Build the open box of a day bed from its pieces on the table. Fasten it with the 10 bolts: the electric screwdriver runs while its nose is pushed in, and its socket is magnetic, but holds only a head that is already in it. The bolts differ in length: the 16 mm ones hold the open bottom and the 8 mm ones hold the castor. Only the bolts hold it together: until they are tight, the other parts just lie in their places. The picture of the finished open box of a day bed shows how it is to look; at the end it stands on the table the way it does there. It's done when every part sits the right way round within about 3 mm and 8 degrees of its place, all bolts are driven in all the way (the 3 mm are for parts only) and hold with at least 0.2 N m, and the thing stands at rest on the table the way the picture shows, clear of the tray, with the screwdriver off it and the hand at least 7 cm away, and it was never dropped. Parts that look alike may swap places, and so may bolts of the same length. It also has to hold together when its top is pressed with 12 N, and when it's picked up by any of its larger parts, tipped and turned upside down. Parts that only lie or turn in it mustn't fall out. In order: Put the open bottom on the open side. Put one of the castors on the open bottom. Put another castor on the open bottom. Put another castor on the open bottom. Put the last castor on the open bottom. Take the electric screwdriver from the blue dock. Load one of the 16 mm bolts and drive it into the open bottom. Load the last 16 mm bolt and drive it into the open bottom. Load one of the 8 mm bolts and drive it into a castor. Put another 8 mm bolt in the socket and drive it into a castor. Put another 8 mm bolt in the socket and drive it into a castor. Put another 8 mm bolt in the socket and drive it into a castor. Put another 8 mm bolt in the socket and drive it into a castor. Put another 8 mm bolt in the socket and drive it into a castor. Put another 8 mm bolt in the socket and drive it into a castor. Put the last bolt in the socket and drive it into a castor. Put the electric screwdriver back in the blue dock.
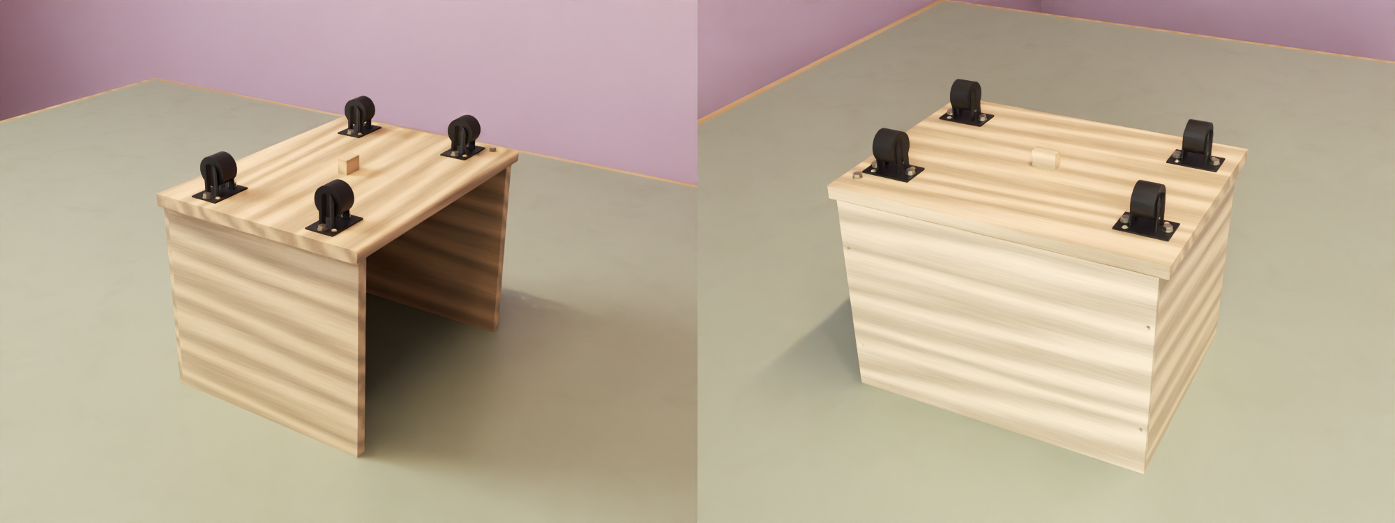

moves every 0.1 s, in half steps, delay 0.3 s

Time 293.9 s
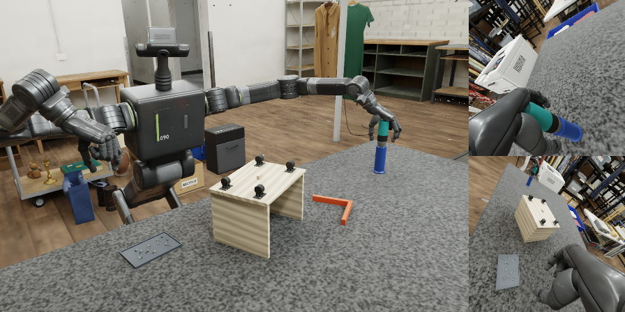C521 R417581448497600504599502510021t515522624i515572625m506543574r490540566l479539560e341565489 L635622588504600500406503534062t515492625i523415625m506415625r490460566l479461559e556574642

Lt500496500i500505500m500505500
Lt500496500i500505500m500505500
Lt500496500i500505500m500505500
Lt500496500i500505500m500505500
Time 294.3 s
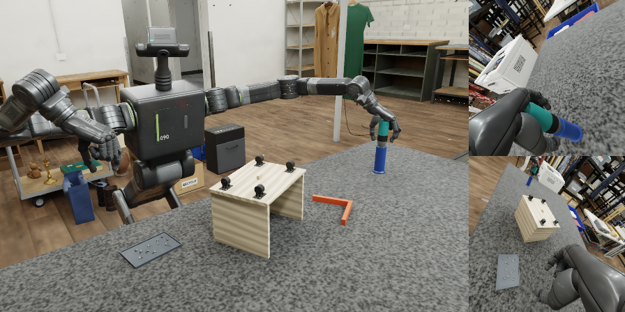C521 R417581448497600504599502510021t515522624i515572625m506543574r490540566l479539560e341565489 L635622588504600500406503534049t515486625i523422625m506422625r490460566l479461559e556574642

Lt500496500i500505500m500505500
Lt500495500i500505500m500505500
Lt500495500i500505500m500505500
Lt499500500i500505500m500505500
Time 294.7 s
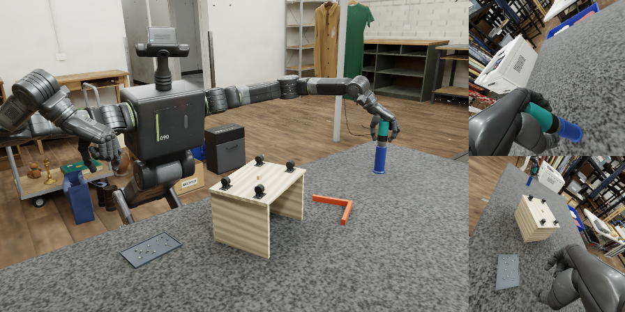C521 R417581448497600504599502510021t515522624i515572625m506543574r490540566l479539560e341565489 L635622588504600500406503534038t515481625i523428625m506428625r490460566l479461559e556574642

Lt500496499i500502499m500501499
Lt501485497i499506498m500505498r500500498l500500498
Lt502474493i499510497m500509496r500500497l501500497
Lt502470491i498513497m500511496
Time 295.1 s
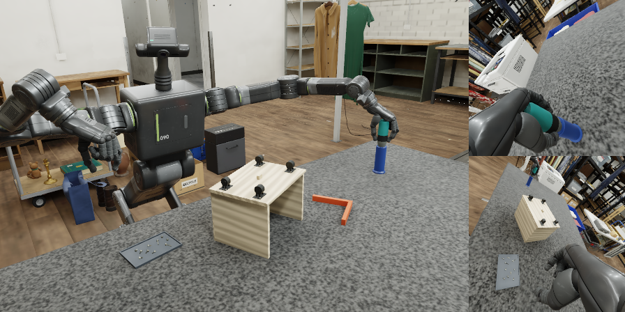C521 R417581448497600504599502510021t515522624i515572625m506543574r490540566l479539560e341565489 L635622588504600500406504534033t515480625i524432626m506432626r490460566l479461559e556574642

Li498513496r500500497l501499497
Li498514496m500512496r500500497
Ll500500498
Lr500500497l500500498
Li498513496l500500498
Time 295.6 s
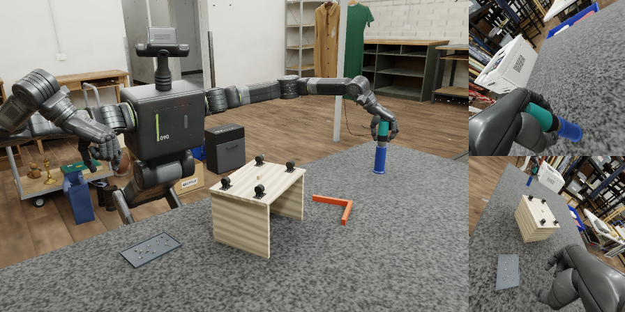C521 R417581448497600504599502510021t515522624i515572625m506543574r490540566l479539560e341565489 L635622588503600500406503534030t516478624i523433625m506433625r490460563l479461556e556574642

Lr500500497l500499498
Ll500499498
Lr499499498
Ll500499499
hold
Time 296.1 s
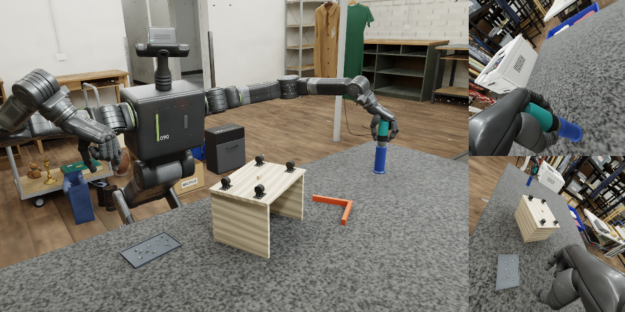C521 R417581448497600504599502510021t515522624i515572625m506543574r490540566l479539560e341565489 L635622588503600500406503534030t516478624i523433625m507433625r491460558l479460553e556574642

Lr500499499
hold
Lr500499499
Lr500499499
hold
L498486500
L498468500
L498436500m499512495
L496402499t503472491
L493378497
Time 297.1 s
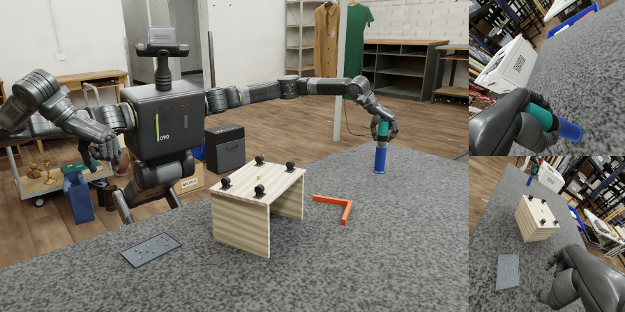C521 R417581448497600504599502510021t515522624i515572625m506543574r490540566l479539560e341565489 L635622588503600500406503534030t515478624i523433625m507433625r490458556l478458551e556573642

L493368495
L481382488e499452469
L464400477500502500500
L438432463500506500500
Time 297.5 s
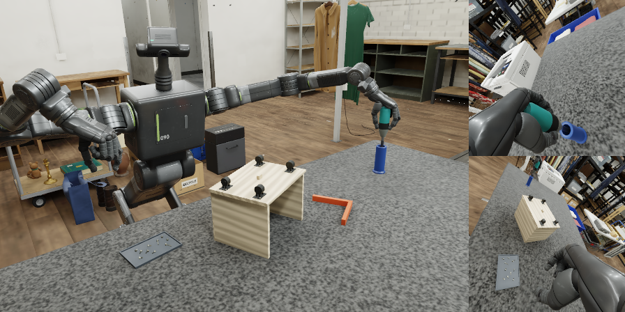C521 R417581448497600504599502510021t515522624i515572625m506543574r490540566l479539560e341565490 L635607587504600500406504535030t515478624i523433625m506433625r490457556l478458551e556569640

L420456453502508500500
L405470444500508502500
L400470441500508502500e496490509
Re503506497 L397472441500508502500
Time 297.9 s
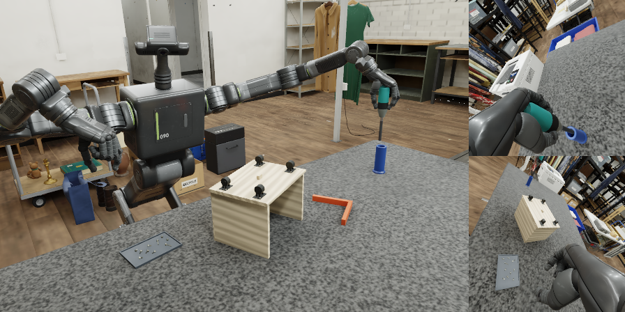C521 R417581448497600504599502510021t515522624i515572625m506543574r490540566l479539560e341564490 L630588584504600499407504536030t515478624i523433625m506433625r490457556l478458551e556562637

L395472442500510500500e496486499
L397480441500510502500
L400470441498510502500
L399474443498508502500
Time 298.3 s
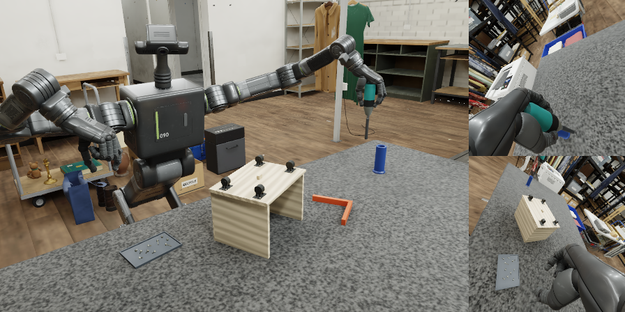C521 R417580448497600504599502511021t515522624i515572625m506543574r490540566l479539560e341563490 L612583573504600500409503541030t515478624i523433625m506433625r490457556l478458551e555561639

L401474444500508502500t504472491e498474474
Re502502498 L401474442500510502500
L403474442500510500500
L403476442500510500500
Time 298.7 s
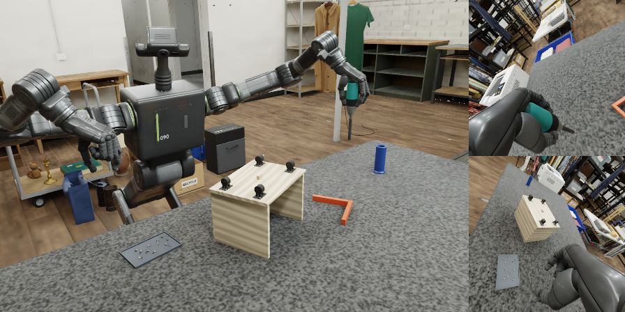C521 R417581448497600504599502510021t515522624i515572625m506543574r490540566l479539560e341565490 L593580562503600500412503546030t515477624i523433625m506433625r490457556l478458551e555559637

L405472442500508500500e491466453
L405470442500508502500t502472492
L405472442500508502500
L402474440498510502500e485462442
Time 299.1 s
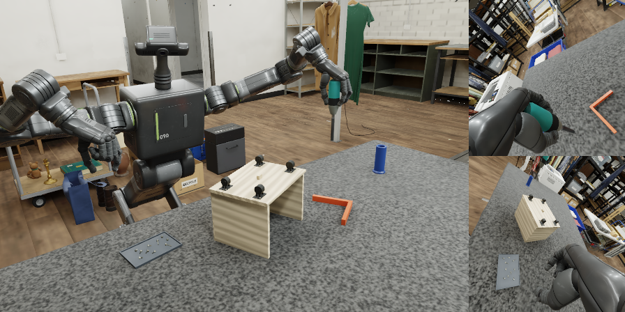C521 R417581448497600504599502510021t515522624i515572625m506543574r490540566l479539560e341565489 L575576551503600500415503552029t516477624i523433625m506433625r490457556l478458551e554554630

L403476442498510502500
L403476442500510500500
L400476441500508500500e472464430
L400474441500508500500t503472491
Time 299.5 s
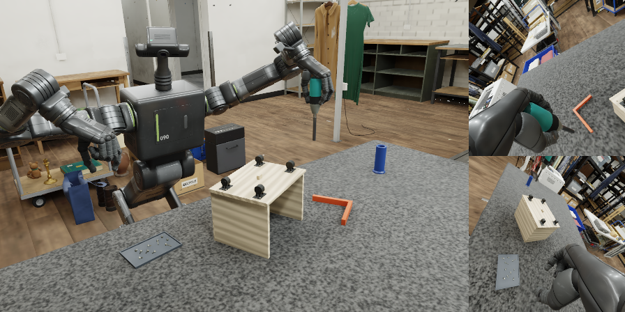C521 R417581447497600504599502510021t515522624i515572625m506543574r490540566l479539560e342565489 L557571539502600500418502557029t516477625i523433625m506433625r490457556l478458551e552547619

L401470444498508502500
L402468446498510502500e456462434
L402472446500510500500
L401472442500510500500
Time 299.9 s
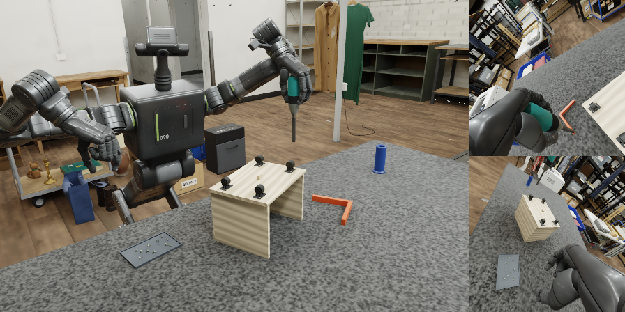C521 R417581447497600504599502510021t515522624i515572625m506543574r490540566l479539560e342566489 L539567527502600500421502561029t516477625i523433625m506433625r490457556l478458551e547540607

L403474442500508500500
L407474443498508502500e440474434
L410476447498508500500
L427478457498508500500
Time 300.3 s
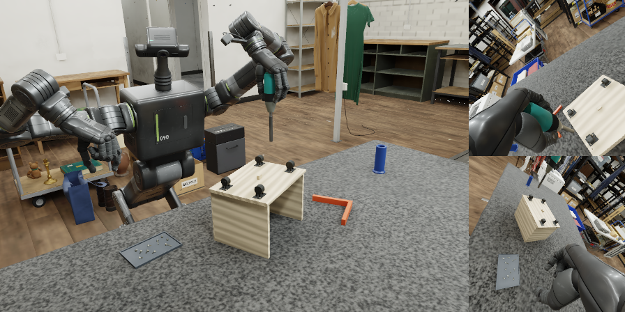C521 R417581447497600504599502510021t515522624i515572625m506543574r490540566l479539560e342566489 L520562516502600500425502566029t516477625i523433625m506433625r490457556l478458551e538533593

L448484471
L474490485
L491494496
Lt502473491
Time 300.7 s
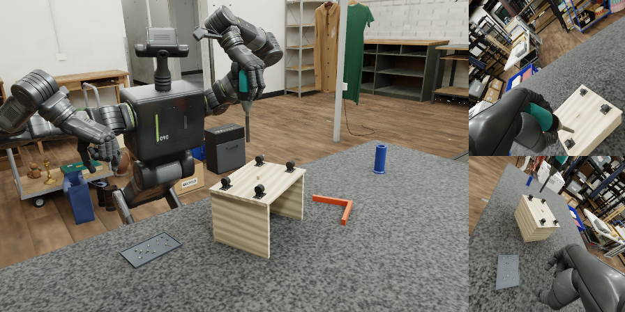C521 R417581447497600504599502510021t515522624i515572625m506543574r490540566l479539560e342566489 L503558505502600500429501570029t516477625i523433625m506433625r490457556l478458551e526529581

hold
hold
hold
B500497500
